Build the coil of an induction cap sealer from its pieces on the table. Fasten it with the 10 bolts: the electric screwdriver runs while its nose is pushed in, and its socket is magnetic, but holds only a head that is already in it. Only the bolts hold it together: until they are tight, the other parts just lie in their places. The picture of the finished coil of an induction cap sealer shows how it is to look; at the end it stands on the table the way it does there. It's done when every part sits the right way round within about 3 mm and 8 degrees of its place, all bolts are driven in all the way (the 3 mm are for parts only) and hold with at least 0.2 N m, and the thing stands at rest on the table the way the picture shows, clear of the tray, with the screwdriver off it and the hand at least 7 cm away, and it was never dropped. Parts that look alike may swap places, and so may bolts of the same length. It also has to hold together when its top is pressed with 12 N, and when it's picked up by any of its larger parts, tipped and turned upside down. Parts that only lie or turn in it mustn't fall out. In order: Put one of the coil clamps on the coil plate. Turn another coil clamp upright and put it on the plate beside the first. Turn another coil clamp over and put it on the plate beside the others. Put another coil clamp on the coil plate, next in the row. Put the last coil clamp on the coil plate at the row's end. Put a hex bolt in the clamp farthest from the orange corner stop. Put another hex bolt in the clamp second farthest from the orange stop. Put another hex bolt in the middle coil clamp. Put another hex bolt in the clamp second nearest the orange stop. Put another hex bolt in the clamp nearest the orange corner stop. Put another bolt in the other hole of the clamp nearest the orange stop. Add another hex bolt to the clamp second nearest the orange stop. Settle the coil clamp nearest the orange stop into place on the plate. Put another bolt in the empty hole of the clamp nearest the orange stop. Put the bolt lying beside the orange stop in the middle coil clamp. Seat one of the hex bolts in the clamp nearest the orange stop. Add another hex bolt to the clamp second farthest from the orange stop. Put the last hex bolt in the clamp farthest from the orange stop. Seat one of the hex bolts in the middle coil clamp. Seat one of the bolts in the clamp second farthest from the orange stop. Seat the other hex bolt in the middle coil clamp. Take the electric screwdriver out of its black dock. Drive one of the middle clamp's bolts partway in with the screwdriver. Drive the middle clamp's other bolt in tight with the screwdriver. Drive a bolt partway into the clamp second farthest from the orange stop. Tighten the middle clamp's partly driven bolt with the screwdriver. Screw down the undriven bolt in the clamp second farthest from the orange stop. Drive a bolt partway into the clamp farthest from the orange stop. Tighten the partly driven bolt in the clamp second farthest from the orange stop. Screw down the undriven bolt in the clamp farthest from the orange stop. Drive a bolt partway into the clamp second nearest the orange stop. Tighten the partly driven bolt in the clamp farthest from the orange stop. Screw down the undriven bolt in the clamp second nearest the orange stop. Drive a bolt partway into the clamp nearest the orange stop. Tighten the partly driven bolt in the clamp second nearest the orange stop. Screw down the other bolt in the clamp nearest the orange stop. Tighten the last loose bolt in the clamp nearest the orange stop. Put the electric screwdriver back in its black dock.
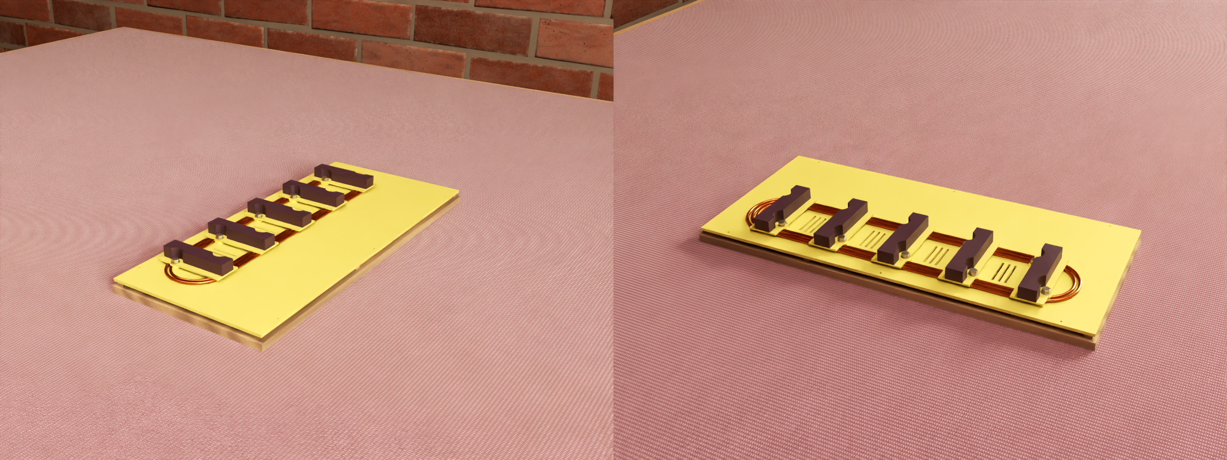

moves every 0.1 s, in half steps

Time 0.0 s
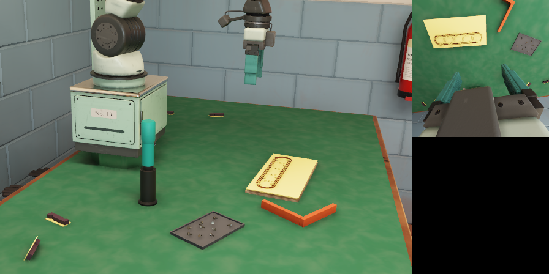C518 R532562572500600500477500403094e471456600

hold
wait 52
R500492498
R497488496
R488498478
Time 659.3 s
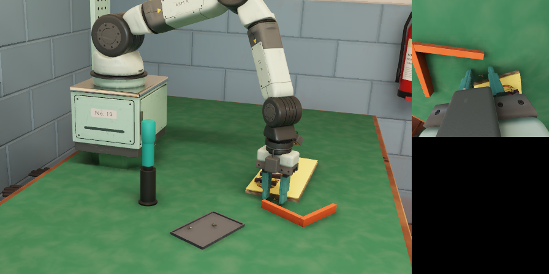C518 R548634549500600500413500549036e520508586

R500500500500500500494
hold
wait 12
R500500500500500500493
R500498500
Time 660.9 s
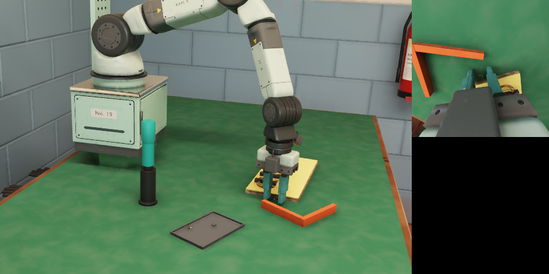C518 R548634549500600500413500549028e520508586

hold
R500498500500500500496
R500500500
R500502500
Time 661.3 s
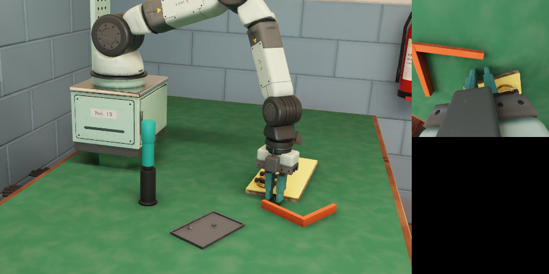C518 R548634549500600500413500549019e520508586

R500504500
R502506500
R502506500
R500506500
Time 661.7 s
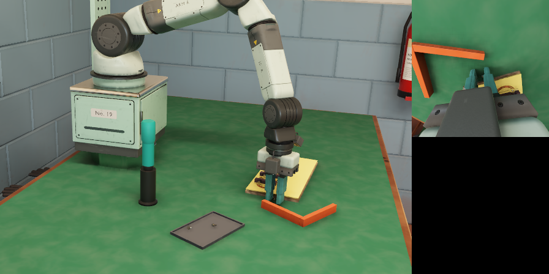C518 R548635549500600500413500549019e521509586

hold
R500502500
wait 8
R500500500500500500497
hold
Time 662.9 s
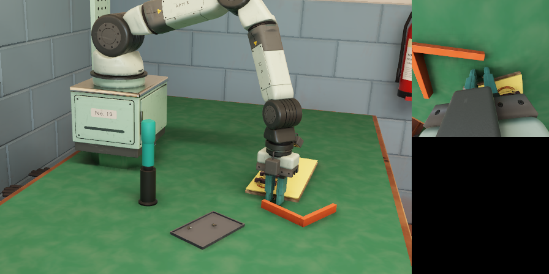C518 R548636549500600500413500549019e521509586

hold
R500500500500500500497
hold
R500500500500500500497
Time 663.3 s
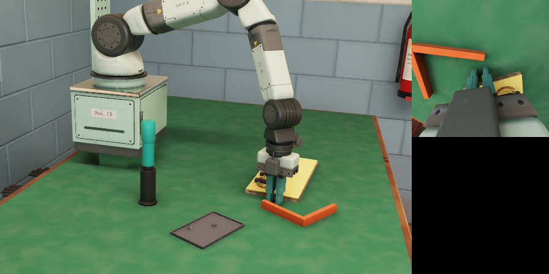C518 R548636549500600500413500549011e521509586

hold
R500500500500500500497
hold
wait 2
R500496500
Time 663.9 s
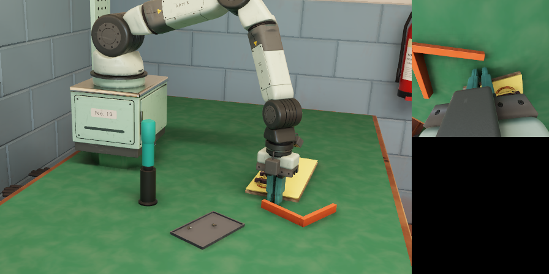C518 R548636549500600500413500549010e521509586

R500492502
R500488502
R500486500
R500490498
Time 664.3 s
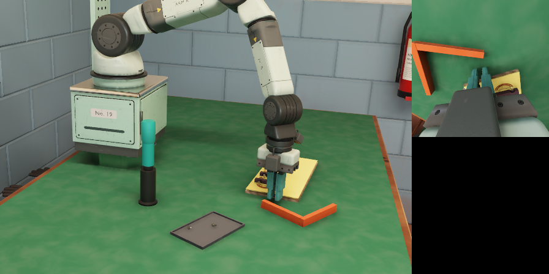C518 R548633549500600500413500549010e520507587

hold
hold
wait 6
R500494500
R500486500
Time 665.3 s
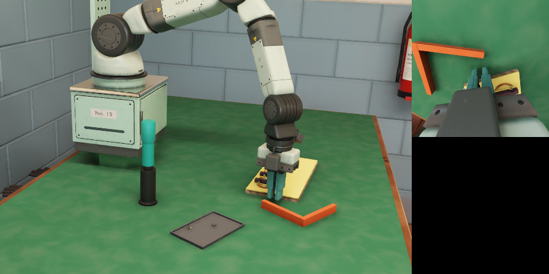C518 R548632549500600500413500549010e520507587

R495476495500504500500
R485464483500512500500
R472460469500524500500
R457470455500540500500
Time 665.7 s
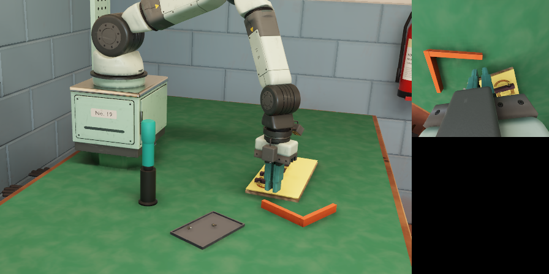C518 R545625546500600500418500557010e517501586

R452482448500552500500
R452492448502556500500
R449496446500556500500
R447500447500556502500
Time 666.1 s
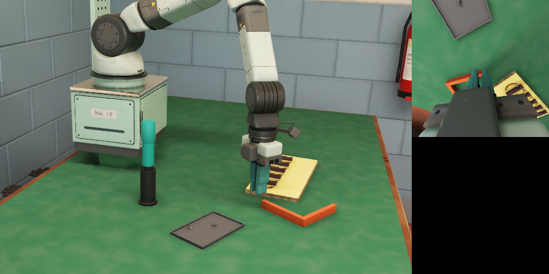C518 R536623535500600500443500582010e514500581

R445500447500558502500
R448502451500556500500
R448506451498556500500
R448506451498556500500
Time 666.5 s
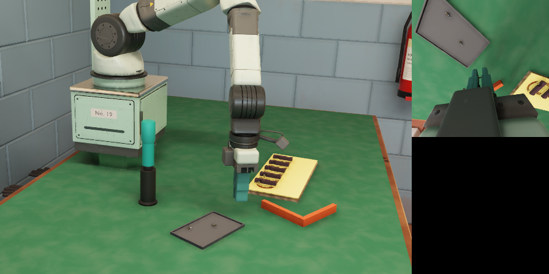C518 R523623523500600500488500599010e512502575

R450508452500556500500
R452510452500556500500
R454516450500554500500
R456528451500550500500
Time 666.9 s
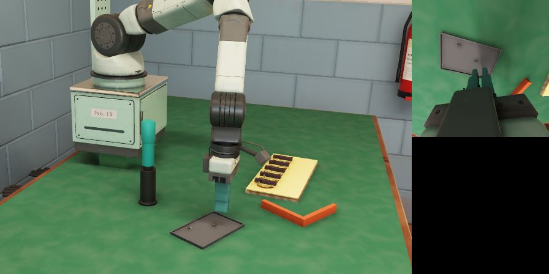C518 R512626512500600500531500595010e511507567

R466536462498538500500
R480538477498520500500
R490532490500508498500
R497518496
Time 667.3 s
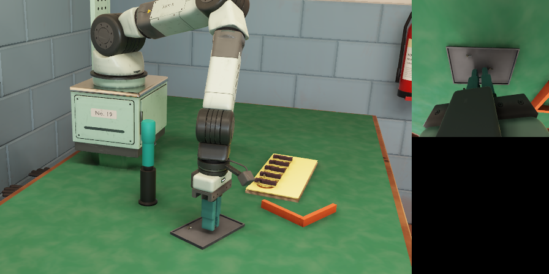C518 R507634506500600500548500588010e509514561

R500508500
hold
hold
R500500500
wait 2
R500500500500500500512
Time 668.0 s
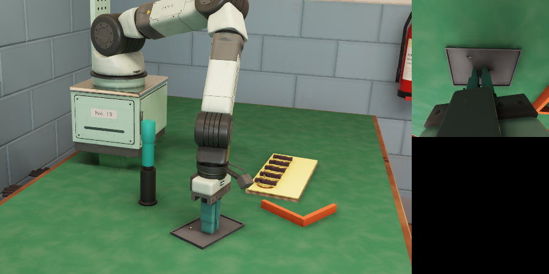C518 R507635506500600500548500588010e509515561

hold
hold
hold
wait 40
R500498500
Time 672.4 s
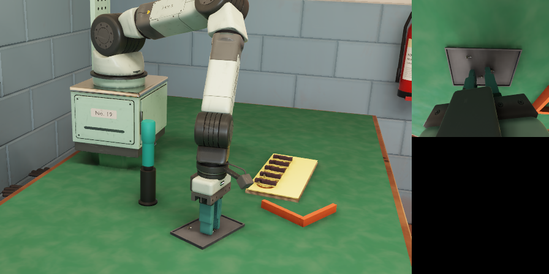C518 R507635506500600500548500588022e509515561

R500492500500496500500
R500486502500488498500
R503486504497470493500
R503488504496454489500
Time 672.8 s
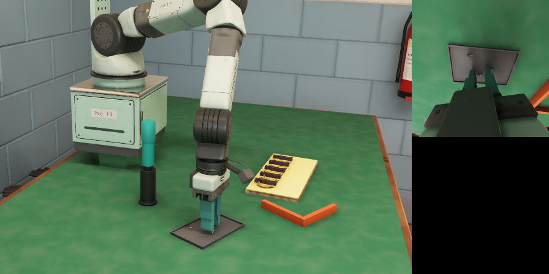C518 R507632507503600499538500593022e507511560

R501490506495444487500e465468476
R501494508497444486500
R501496506500444488500
R501494506502444487500
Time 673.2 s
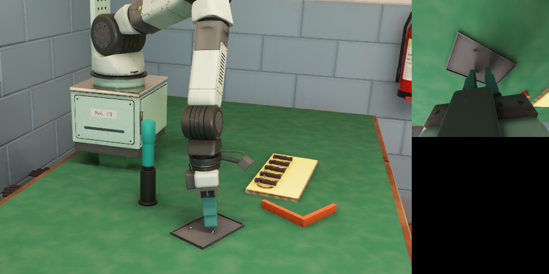C518 R507631508512599499502500600022e499505554

R499496506503444485500
R497494507505444485500
R497494507506442487500
R499496504506442489500
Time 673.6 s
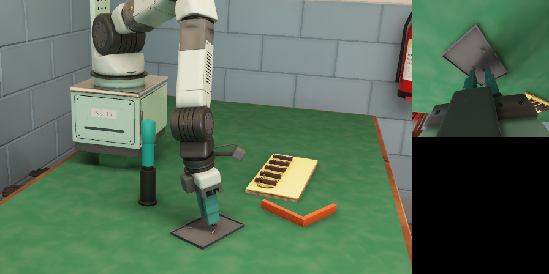C518 R507630509521597509460500592022e490504547

R499496504508444488500
R499496504510444488500
R498496502510444490500
R496496501511446492500
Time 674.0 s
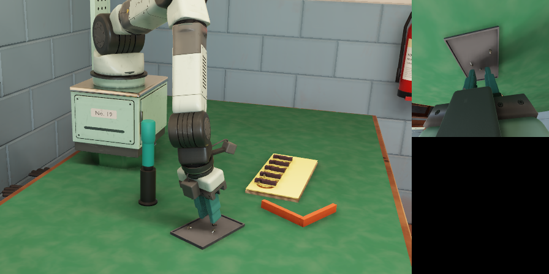C518 R507629510521594526422500562022e486507543

R496496501513444494500
R496498503513444495500
R498498502513444495500
R498498500514444497504
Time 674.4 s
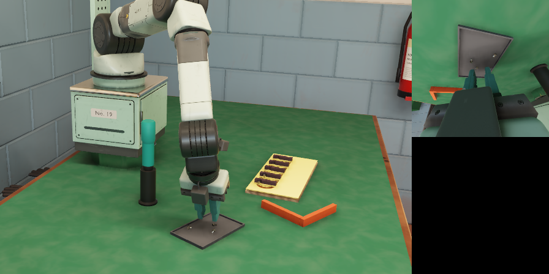C518 R506628511510590542403500524022e486515539

R496498499514444499500
R498498498514444499500
R499500496514446501497
R499500496515444503500
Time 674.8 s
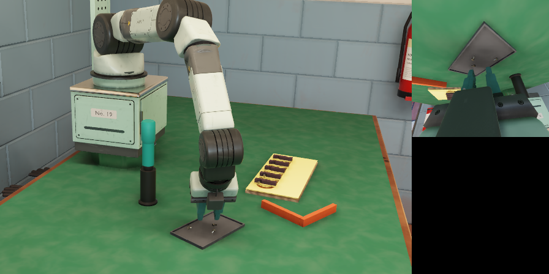C518 R505627510490585552402500481026e488525538

R499500496513444504500
R499500496511444506500
R499500496512446508500
R499500496512444508500
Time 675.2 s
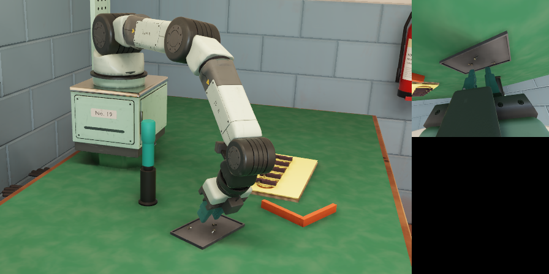C518 R505627509468580551415500447023e494537540

R499500496510442510500
R501500494508442511500
R501502494508444513500
R501500494506446513500
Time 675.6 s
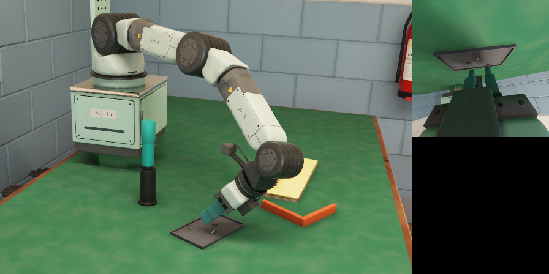C518 R505627508443573537446500416023e501544546

R503500493505444513500
R505500493505442513500
R503502495503444514500
R503500495500446512500
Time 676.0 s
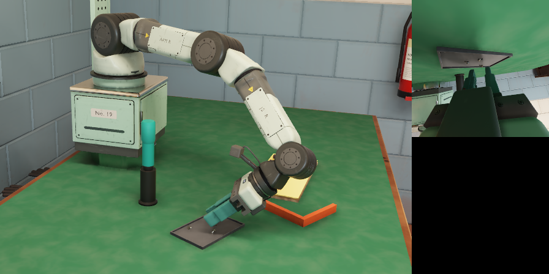C518 R506628507424564508490500400023e509543555

R503500495499444514500
R503502495497442515500
R506504497496442513500
R506502497494444511500
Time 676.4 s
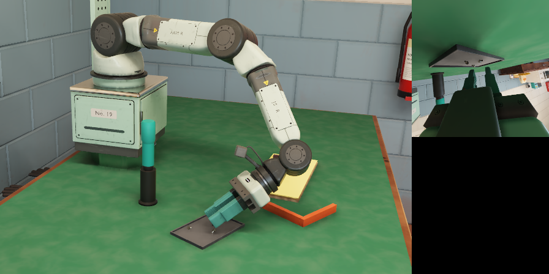C518 R506628506421557477528500404023e518537567

R506502499494444511500
R506502499492444512500
R506502499490444512500
R506504499490446510500
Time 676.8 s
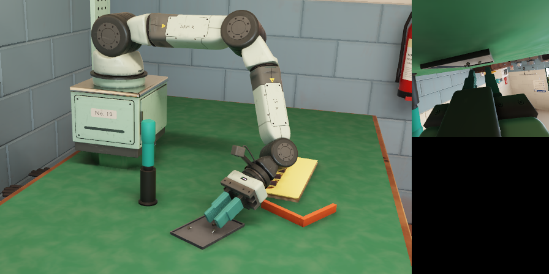C518 R508629505436547439569500428023e526534584

R504508499491452508500
R502512500493462505500
R500514500494478503500
R500510500498492500500
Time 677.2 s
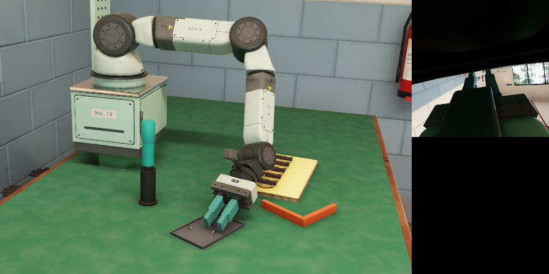C518 R508631505454540421587500450023e530541599

hold
R500502500
hold
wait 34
R500500500500500500484
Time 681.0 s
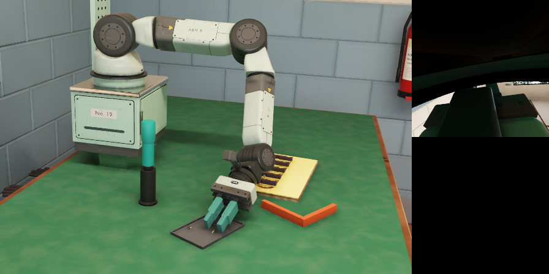C518 R508632505455541421587500450023e530541599

hold
hold
hold
hold
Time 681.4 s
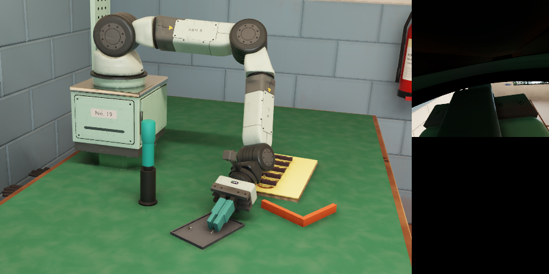C518 R508632505455541421587500450005e530541599

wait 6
R500500500500500500497
hold
hold
R500500500500500500509
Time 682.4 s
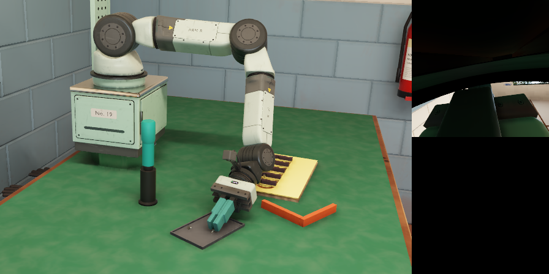C518 R508632505455541421587500450005e530541599

hold
hold
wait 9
R500490500
R503476504
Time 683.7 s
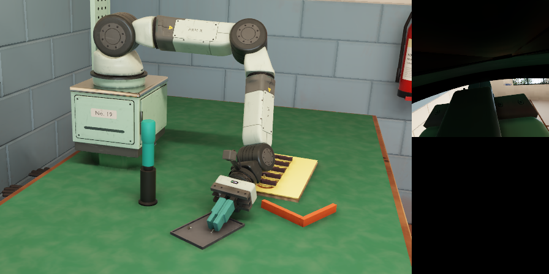C518 R508631505455541421587500450005e530541599

R510466522504500497500
R519462545509500494500
R529468566521498490500
R535476579530496484500
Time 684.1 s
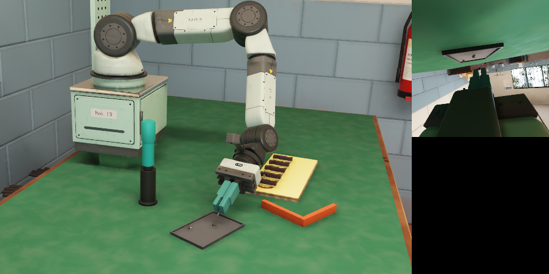C518 R512623514458549424587500451005e529527604

R538484584535496481500
R538490586539496481500
R541494588541496480500
R542498586541496480500
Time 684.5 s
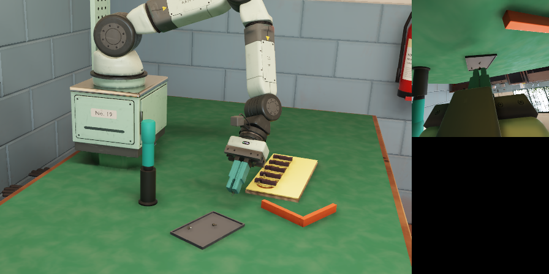C518 R521621533469573439589500455005e523505603

R543502588541494480500
R541504588541494480500
R541506590541496482500
R542506592541496482500
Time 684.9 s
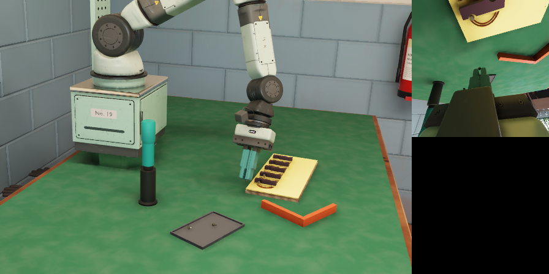C518 R530621552483591463591500458005e515493594

R542506592541494482500
R543506590541494482500
R543510588541496482500
R544514592543496482500
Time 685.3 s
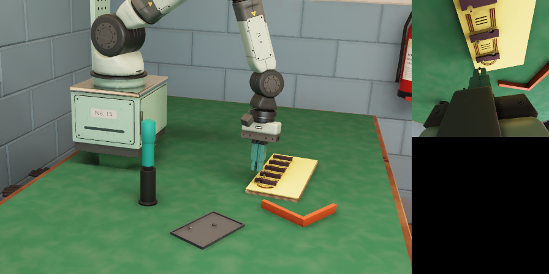C518 R538622569495599487592500462005e508490581

R543516590538496485500
R540518586530496488500
R531522567519498492500
R518524541
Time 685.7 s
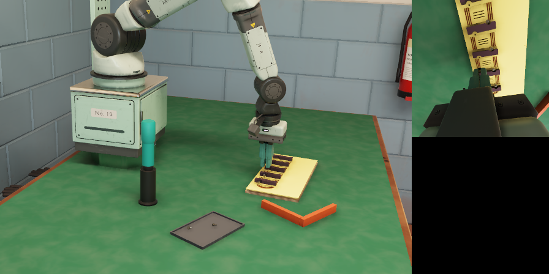C518 R547626589505599513594500465005e507496572

R510520521
R503514507502500500500
hold
R500502500
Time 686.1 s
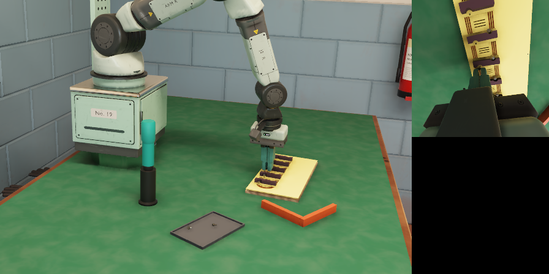C518 R548629592506599514593500465005e509499573

hold
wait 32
R502500500504498499500
R502500500506496499500
hold
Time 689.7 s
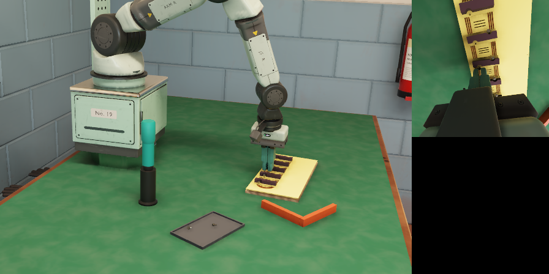C518 R549629592506598517594500466005e508500570

hold
hold
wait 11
R500504500
R500506500
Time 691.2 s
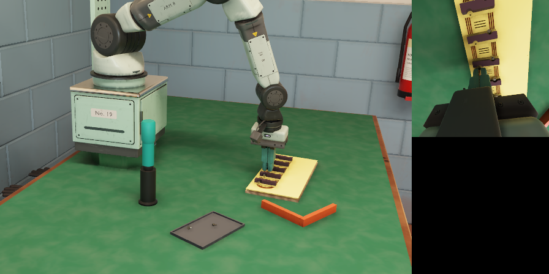C518 R549630592506598517594500466005e508500570

R500506500
R500504500
R500504500
hold
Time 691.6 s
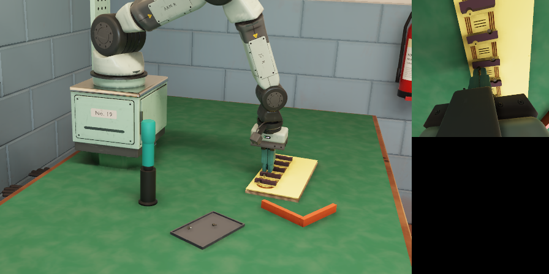C518 R549631592506598517594500466005e509501570

R500502500
R500502500
hold
hold
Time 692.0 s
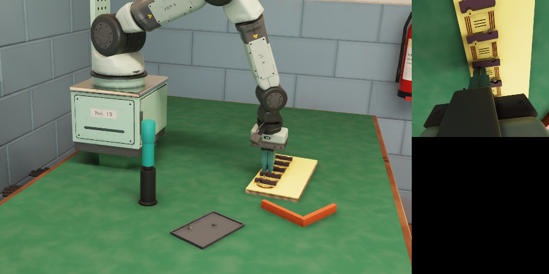C518 R549631592506598517594500466005e509501570

hold
hold
hold
hold
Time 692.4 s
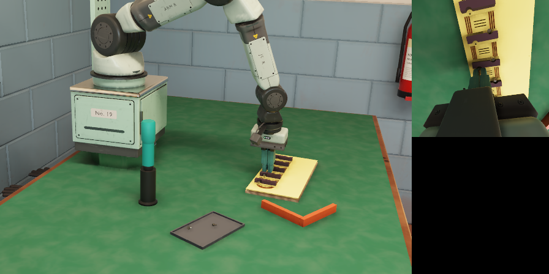C518 R549631592506598517594500466005e509501570

hold
hold
hold
hold
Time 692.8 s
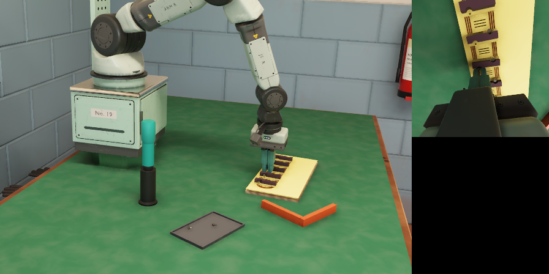C518 R549631592506598517594500466005e509501570

hold
hold
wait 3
R500500500496502501500
R500500500492506501500
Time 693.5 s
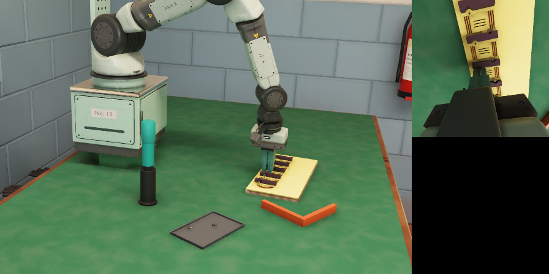C518 R549631592506599515594500465005e510501571

R500498500
R500498498496502501500
R500500500
R500500500500500500500
